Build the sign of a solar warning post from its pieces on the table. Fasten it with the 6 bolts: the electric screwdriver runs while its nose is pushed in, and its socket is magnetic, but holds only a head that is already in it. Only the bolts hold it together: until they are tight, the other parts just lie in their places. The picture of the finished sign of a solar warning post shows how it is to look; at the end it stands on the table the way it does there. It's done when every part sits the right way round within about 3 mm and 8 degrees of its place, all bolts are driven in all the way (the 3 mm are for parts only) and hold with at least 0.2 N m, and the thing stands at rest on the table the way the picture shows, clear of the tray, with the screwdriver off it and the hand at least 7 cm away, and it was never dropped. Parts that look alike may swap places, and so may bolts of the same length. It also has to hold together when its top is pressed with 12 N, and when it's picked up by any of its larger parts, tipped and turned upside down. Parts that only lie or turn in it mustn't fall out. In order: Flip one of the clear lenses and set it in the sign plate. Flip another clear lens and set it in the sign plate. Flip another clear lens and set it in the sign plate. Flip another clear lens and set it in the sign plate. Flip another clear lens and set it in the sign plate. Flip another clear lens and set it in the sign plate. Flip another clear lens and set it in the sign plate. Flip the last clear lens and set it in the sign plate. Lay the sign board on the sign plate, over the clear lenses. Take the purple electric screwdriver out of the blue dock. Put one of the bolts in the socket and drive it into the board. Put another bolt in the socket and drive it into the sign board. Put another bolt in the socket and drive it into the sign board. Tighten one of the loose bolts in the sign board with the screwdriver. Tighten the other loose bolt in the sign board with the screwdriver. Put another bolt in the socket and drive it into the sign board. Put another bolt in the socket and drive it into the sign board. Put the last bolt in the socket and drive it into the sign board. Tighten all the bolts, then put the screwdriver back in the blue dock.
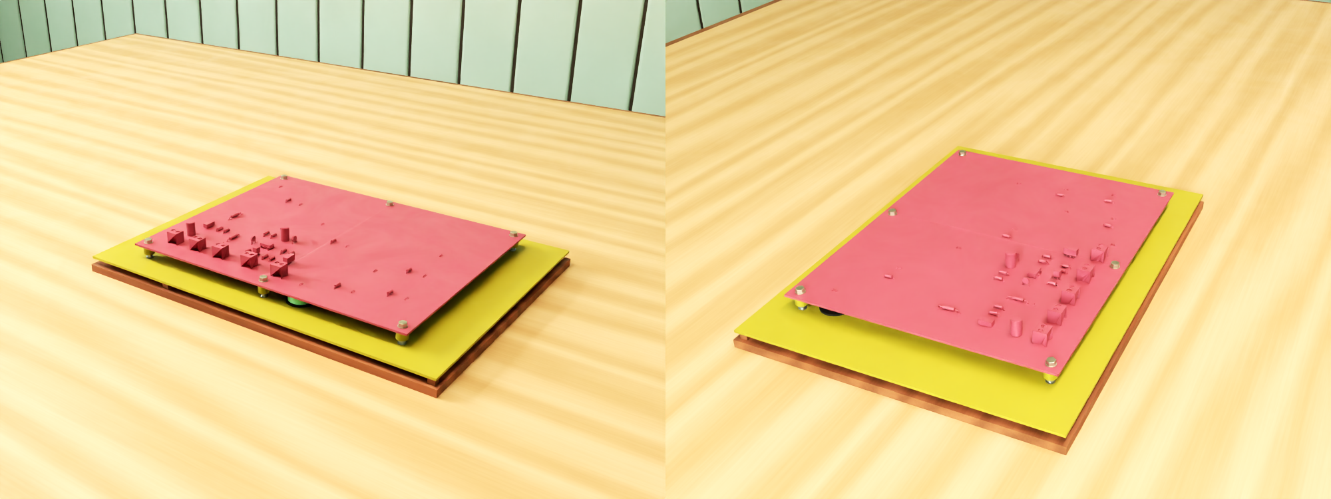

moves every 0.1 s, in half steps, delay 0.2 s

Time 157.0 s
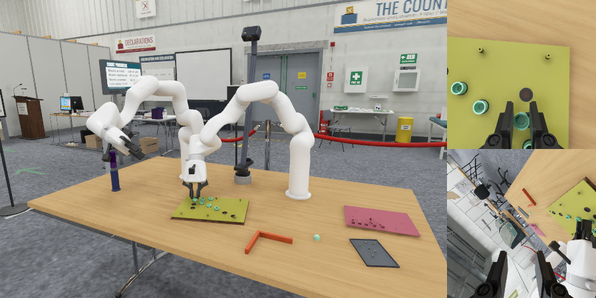C513 R413568518581540457502571571034e426504621 L465624539496583444400502509019e551513589

hold
hold
hold
hold
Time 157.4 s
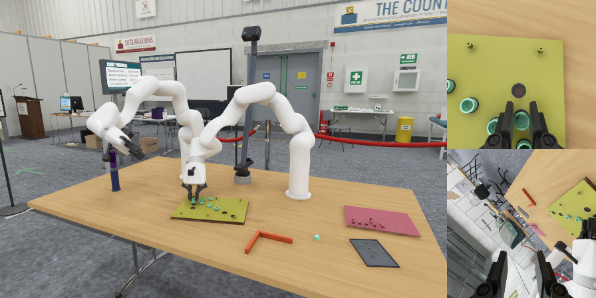C513 R413568518581540457502571571034e426504621 L464626539494582443401500511019e550514590

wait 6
L500502500
L502506498
L502508498
L502508498
L500506500
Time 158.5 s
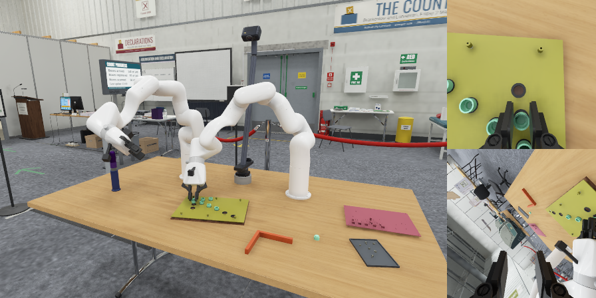C513 R413568518581540457502571571034e426504621 L464627539494582443401500511019e550514590

L500506500
L500506502
L500506500
L500500500
